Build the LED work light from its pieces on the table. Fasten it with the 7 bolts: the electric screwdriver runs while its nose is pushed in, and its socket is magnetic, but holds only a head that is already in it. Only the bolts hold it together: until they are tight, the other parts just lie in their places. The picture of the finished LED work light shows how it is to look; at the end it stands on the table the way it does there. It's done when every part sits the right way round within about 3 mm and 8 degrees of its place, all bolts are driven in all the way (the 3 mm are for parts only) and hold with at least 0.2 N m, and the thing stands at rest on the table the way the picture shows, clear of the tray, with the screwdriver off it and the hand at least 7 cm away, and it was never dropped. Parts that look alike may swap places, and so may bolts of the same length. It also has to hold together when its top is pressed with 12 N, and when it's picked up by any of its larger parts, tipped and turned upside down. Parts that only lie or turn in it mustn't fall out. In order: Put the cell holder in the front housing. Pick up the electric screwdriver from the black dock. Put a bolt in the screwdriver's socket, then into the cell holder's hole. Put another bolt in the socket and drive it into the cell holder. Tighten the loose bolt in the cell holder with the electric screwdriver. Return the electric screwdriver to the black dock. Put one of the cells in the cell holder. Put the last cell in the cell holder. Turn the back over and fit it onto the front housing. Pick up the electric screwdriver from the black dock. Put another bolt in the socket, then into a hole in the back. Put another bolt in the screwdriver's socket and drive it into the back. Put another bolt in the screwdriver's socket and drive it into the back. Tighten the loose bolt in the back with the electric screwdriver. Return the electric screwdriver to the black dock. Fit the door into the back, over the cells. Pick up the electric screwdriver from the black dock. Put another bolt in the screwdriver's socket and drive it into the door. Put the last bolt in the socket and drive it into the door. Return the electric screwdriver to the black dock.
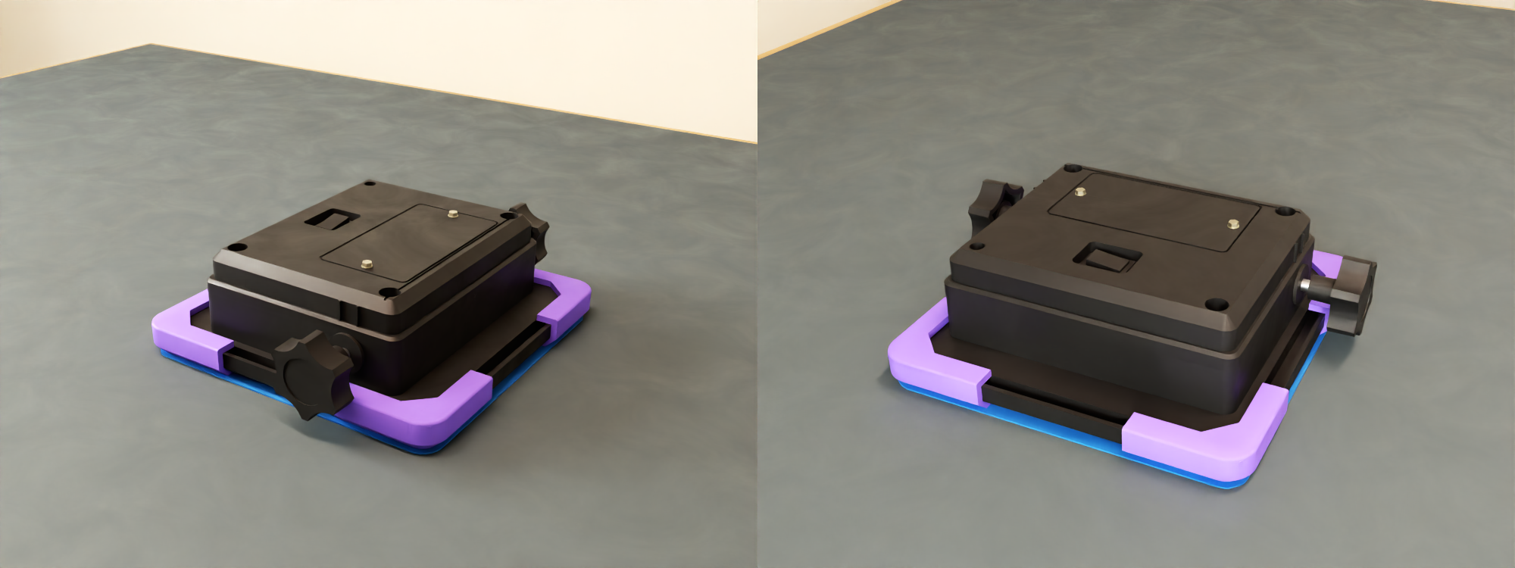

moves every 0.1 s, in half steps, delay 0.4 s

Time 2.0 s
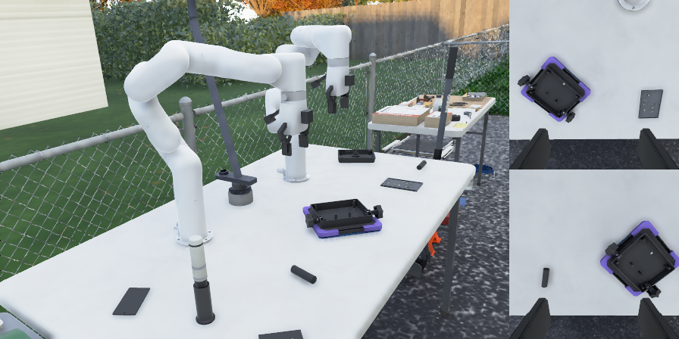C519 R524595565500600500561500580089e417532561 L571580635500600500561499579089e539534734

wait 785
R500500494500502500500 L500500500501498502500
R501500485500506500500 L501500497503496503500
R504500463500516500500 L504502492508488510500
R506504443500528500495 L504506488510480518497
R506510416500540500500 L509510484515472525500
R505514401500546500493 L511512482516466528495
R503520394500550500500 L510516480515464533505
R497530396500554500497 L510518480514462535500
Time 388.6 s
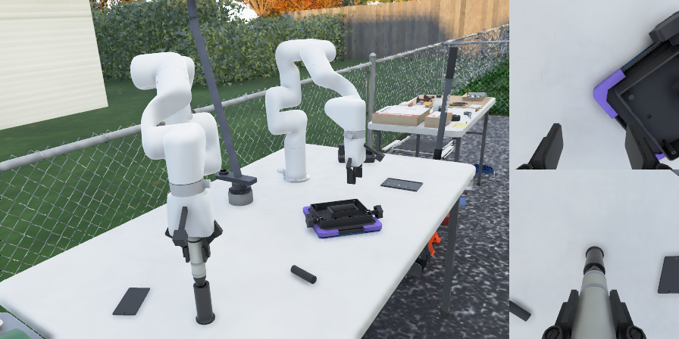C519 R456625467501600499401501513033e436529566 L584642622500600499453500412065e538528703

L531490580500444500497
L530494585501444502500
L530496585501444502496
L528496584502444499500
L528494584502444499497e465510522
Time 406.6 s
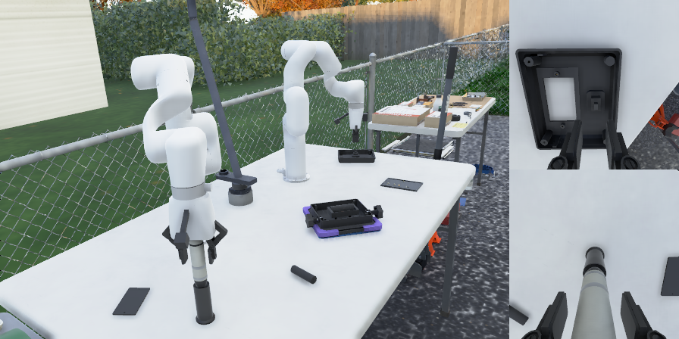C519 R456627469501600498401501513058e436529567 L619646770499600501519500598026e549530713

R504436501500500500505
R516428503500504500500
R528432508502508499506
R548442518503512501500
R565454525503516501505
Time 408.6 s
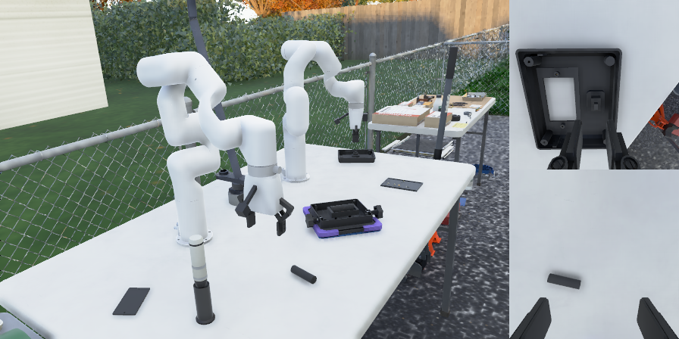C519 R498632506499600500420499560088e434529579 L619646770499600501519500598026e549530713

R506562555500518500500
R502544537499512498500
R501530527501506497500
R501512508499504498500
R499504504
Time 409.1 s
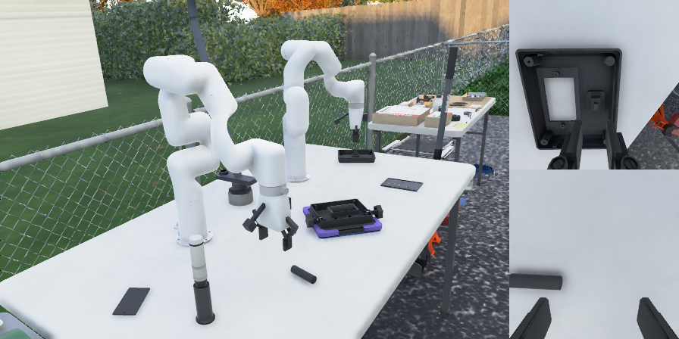C519 R503651522499600500434499575088e438528576 L619646770499600501519500598026e549530713

R500500500500500500500
hold
hold
hold
hold
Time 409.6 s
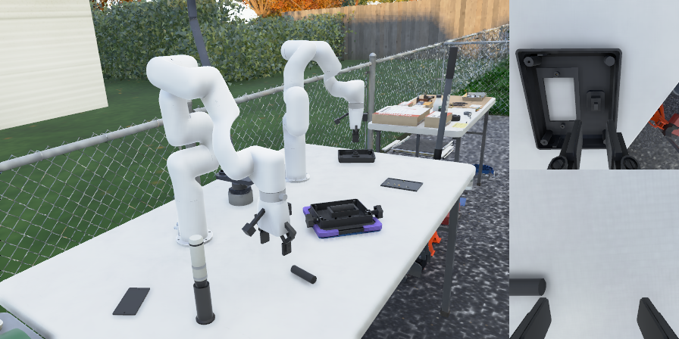C519 R504657527500600500438500578088e440529575 L619646770499600501519500598026e549530713

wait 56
R501500497
R508502491497500503500
R518502479492500509500
R533502466487500517500
R543502452482500523500
R548504448481500525500
R551504443479502526500
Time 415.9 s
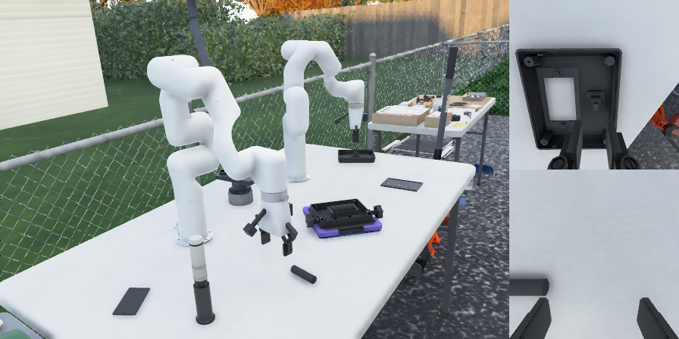C519 R505657525498600499438500578088e441529574 L619646770499600501519500598026e548530713

R551506445479500526500
R544508448480500523500
R534518461485500518500
R522526476489500512500
R508528491
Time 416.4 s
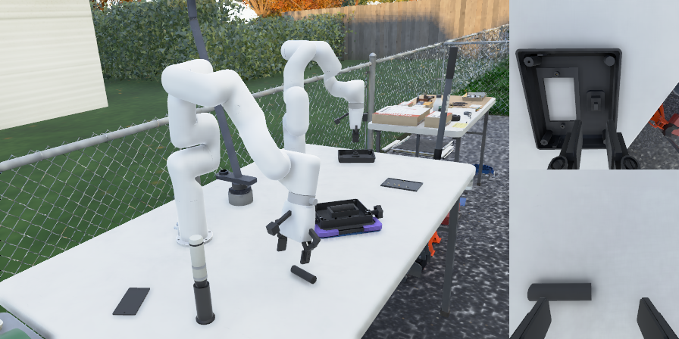C519 R516658513479596483438500579088e453532559 L619646770499600501519500598026e548530713

R501522497
R497514499
R499508503500500500500
hold
hold
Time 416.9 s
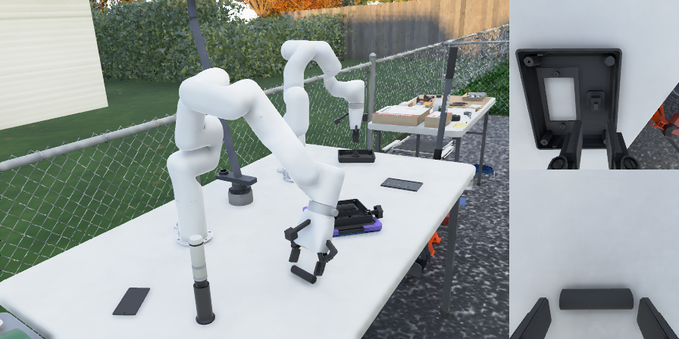C519 R522663505468591474438500579088e465539549 L619646770499600501519500598026e548530713

R501500502
R501500502500500500460
R500500500500500500460
R500500500500500500460
R500500500500500500460
R499500498500500500490
R500500500500500500490
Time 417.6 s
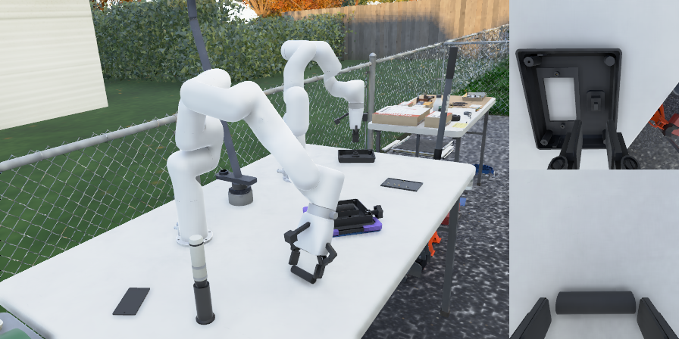C519 R522664505468591474438500579088e466540549 L619646770499600501519500598026e549530713

R500500500500500500490
hold
hold
hold
hold
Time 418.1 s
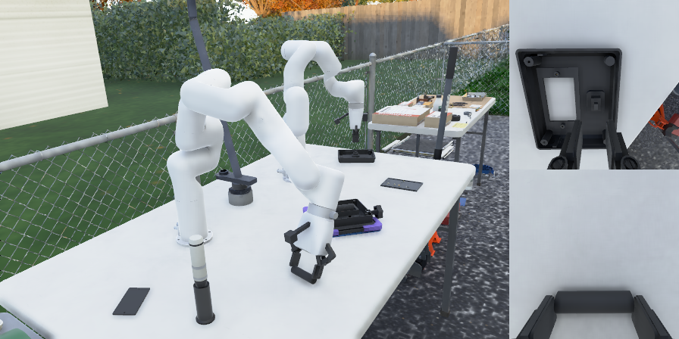C519 R522664505468591474438500579079e466540549 L619646770499600501519500598026e548530713

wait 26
R500498500
R500496500
R501488502
R503478508499498498500
R510464518501492497500
R522456535505484496500
R532450553506476494500
R545452572510470492500
R552458582512466492500
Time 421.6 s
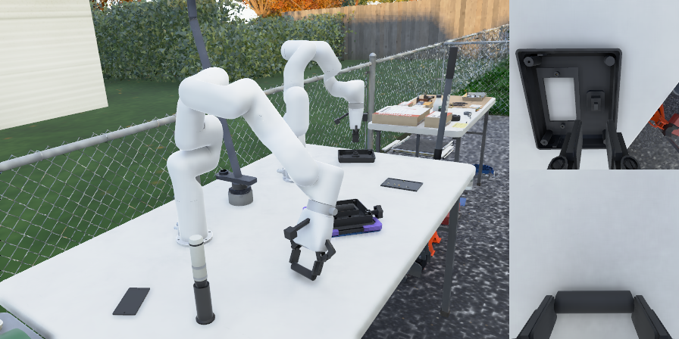C519 R522661507469591474437501578079e465538550 L619646770499600500519500598026e548530713

R556462593514462491500
R554468594512462492500
R554472592515462493500
R558474599515460493500
R558476599515462493500
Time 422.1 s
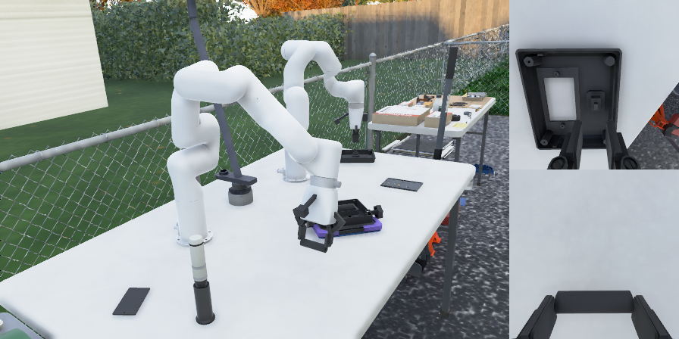C519 R533649523481595475420500560079e459533559 L619646770499600500519500598026e548530713

R556484597515462495500
R557490595516462497500
R559496596516462499500e532514481
R558502592516462499500
R553510584516466499500
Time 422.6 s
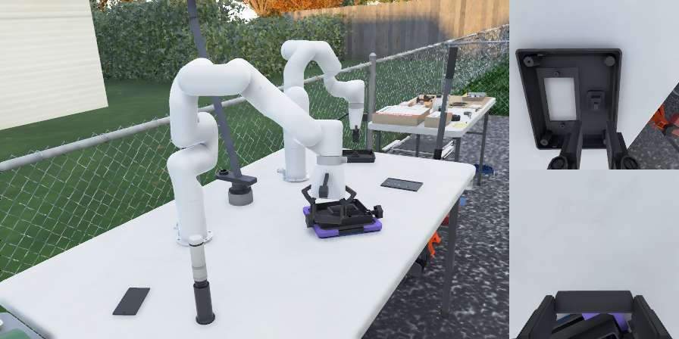C519 R547643548494598483404500529079e457532565 L619646770499600501519500598026e549530713

R545514573513470500500
R532518559509476501500
R521514537506484500500
R512506517
R506502504501498497500
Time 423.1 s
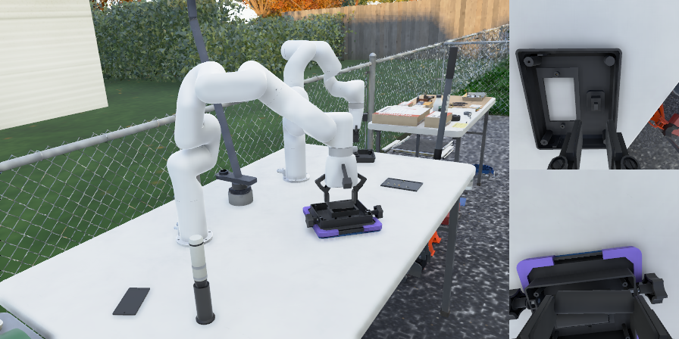C519 R561643572499600496400499496079e465536561 L619646770499600501519500598026e549530713

hold
hold
hold
hold
hold
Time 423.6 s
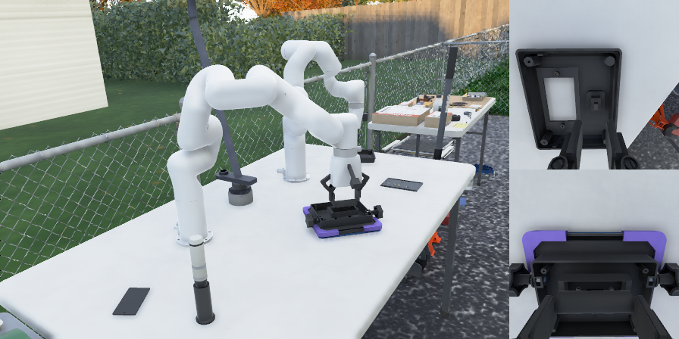C519 R565645579499600499401499486079e471539560 L619646770499600501519500598026e548530713

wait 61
R501500502
R499504503502500499500
R499508504
R499510503502502499500
R501510504
R501512502
R498512501
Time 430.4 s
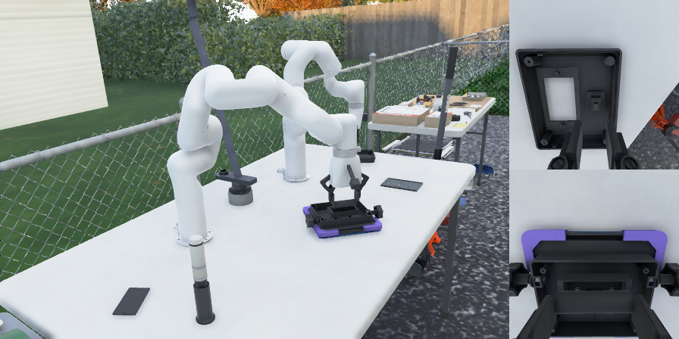C519 R565646579499600500401499486079e471539560 L619646770499600501519500598026e549530713

R497510499
R498510501
R500510500
R500510500
R499510498
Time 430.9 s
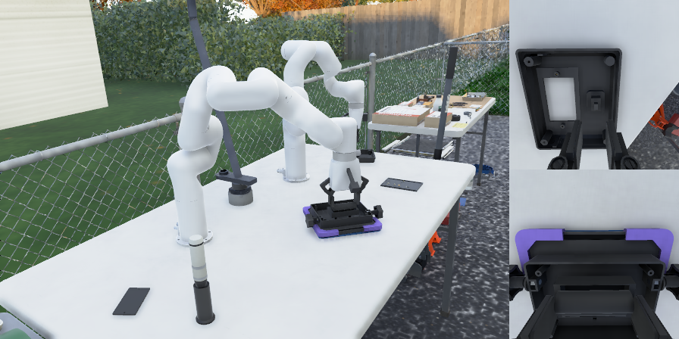C519 R565649580500600500401500487079e472540559 L619646770499600501519500598026e549530713

R500512500
R499516498
R500500500
hold
hold
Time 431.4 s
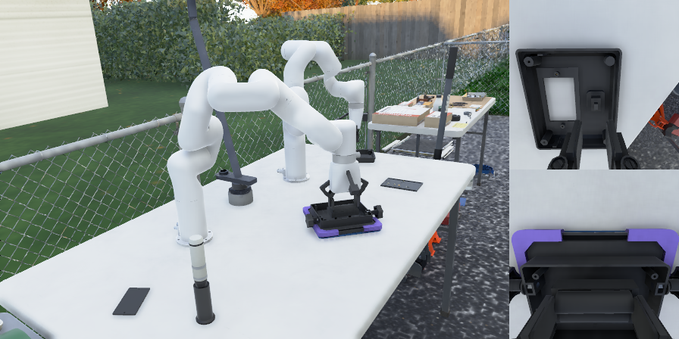C519 R565651580501600500401501487079e473540559 L619646770499600500519500598026e549530713

hold
hold
hold
hold
hold
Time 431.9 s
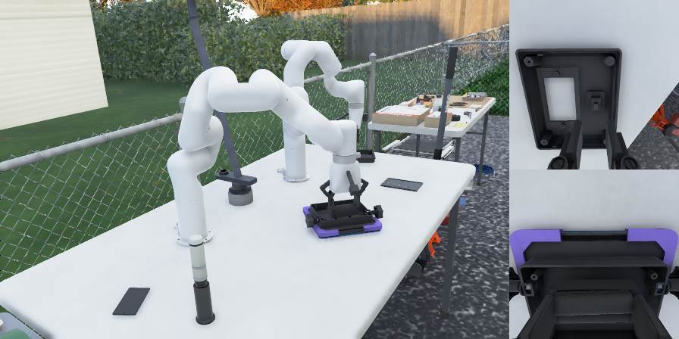C519 R565651580499600500401500487079e473540559 L619646770499600501519500598026e549530713

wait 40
R500498500
hold
hold
R497500499
R495502497
R497506497
R497510499
R500512500
R498512501
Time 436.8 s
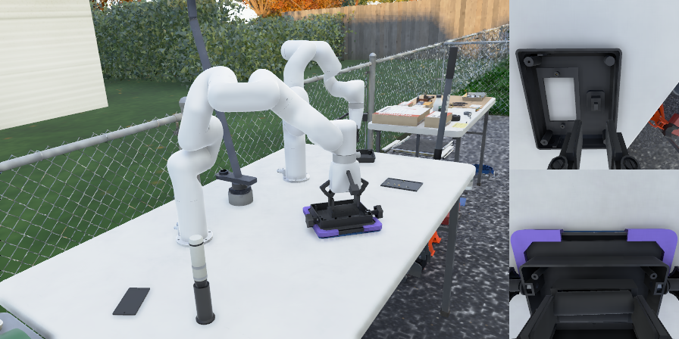C519 R565650580500600500401500487079e473540559 L619646770499600501519500598026e549530713

R498510501
R497508499
hold
hold
hold
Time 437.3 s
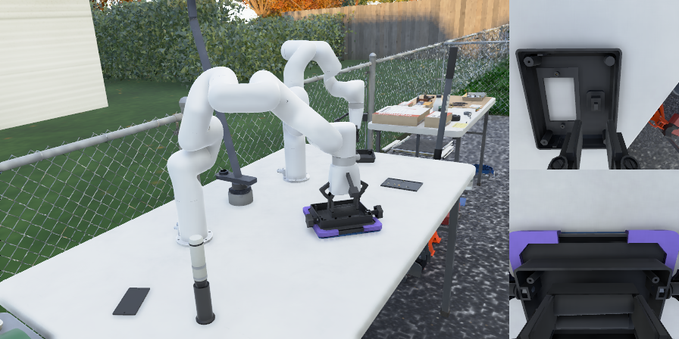C519 R564653579500600500401500487079e474541558 L619646770499600501519500598026e549530713

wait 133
R497506499500500500514
hold
hold
hold
R502496499
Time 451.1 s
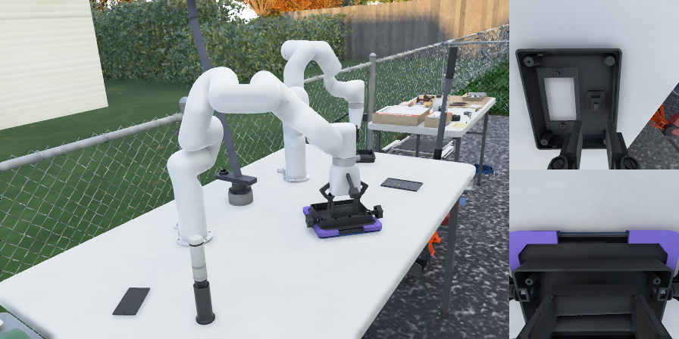C519 R564653579500600500401500487079e474541558 L619646770499600500519500598026e549530713

R500494500
R500490500
R500486500
R502484499
R503486501
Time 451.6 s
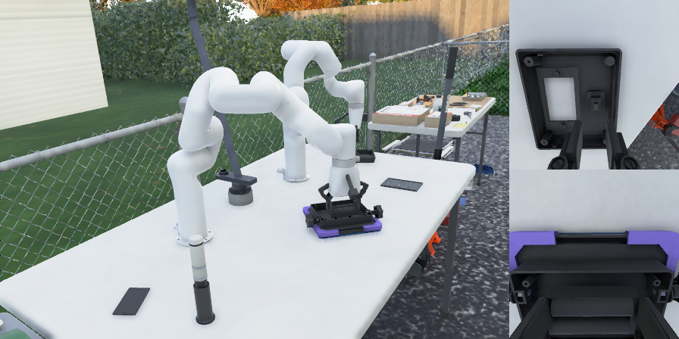C519 R564654579499600500401500487089e474541558 L619646770499600501519500598026e549530713

R500492500
hold
hold
hold
hold
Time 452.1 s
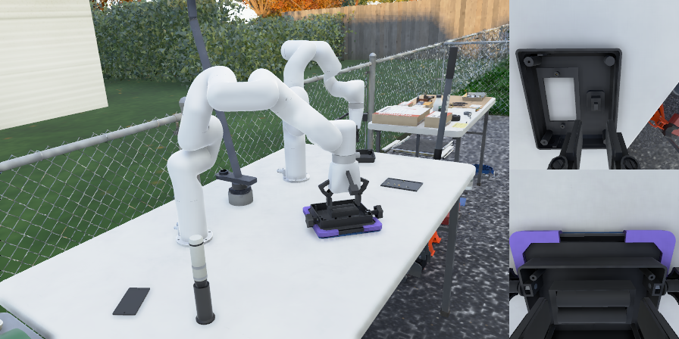C519 R564650579500600500401500487089e473540559 L619646770499600500519500598026e549530713

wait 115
R500498500500498500500 L500504500
R500498500500496500500 L501510502
R499494498500488500500 L501522502
R498490494500476500500 L503536503499498498500
R497482492500464500500 L503548501
R497480491500456500500 L501548502
R496476489500448500500 L501544502
